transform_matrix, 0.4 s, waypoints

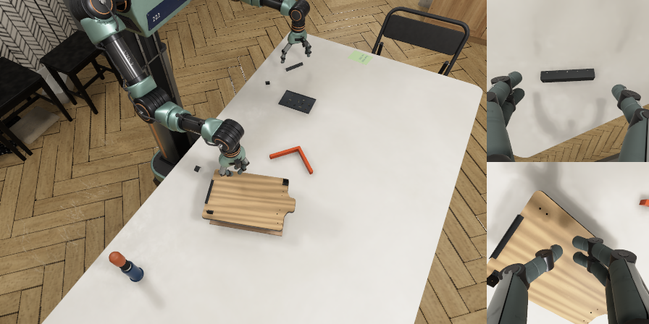R 535 -280 146, -6 10 -99, 46 89 6, 12, tips 0 -15 146, 12 14 146, -12 14 147. L 409 457 69, 0 1 -100, -61 -79 -1, 114, tips 0 66 146, 12 -65 147, -12 -65 146. Base. Camera 913 -745 1088, -33 45 -83, 85 52 -5
right matrix: -0.888 0.456 -0.063 0.535 0.450 0.888 0.095 -0.280 0.100 0.056 -0.993 0.146; gripper: 0.012; thumb: 0.000 -0.015 0.146; index: 0.012 0.014 0.146; middle: -0.012 0.014 0.147
left matrix: 0.790 -0.614 0.003 0.409 -0.614 -0.790 0.008 0.457 -0.002 -0.008 -1.000 0.069; gripper: 0.114; thumb: 0.000 0.066 0.146; index: 0.012 -0.065 0.147; middle: -0.012 -0.065 0.146
base: 0.000 0.000 0.000

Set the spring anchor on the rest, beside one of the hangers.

right matrix: -0.888 0.456 -0.063 0.534 0.450 0.888 0.094 -0.280 0.099 0.055 -0.994 0.146; thumb: 0.000 -0.016 0.146; index: 0.012 0.013 0.146
left matrix: 0.790 -0.614 0.003 0.409 -0.614 -0.790 0.008 0.457 -0.002 -0.008 -1.000 0.013; thumb: 0.000 0.066 0.145; middle: -0.012 -0.065 0.147
